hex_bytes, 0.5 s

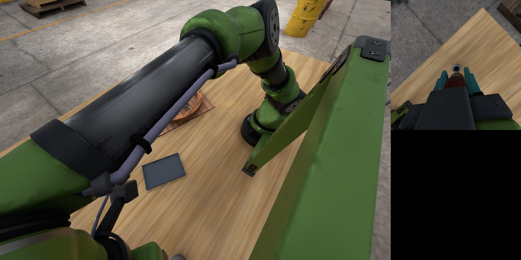R -58 272 -98, 14 91 -39, -94 0 -34, 39. Camera 534, 0 83 55, 100 0 0

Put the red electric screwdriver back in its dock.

7FD7A7969818817793AFC
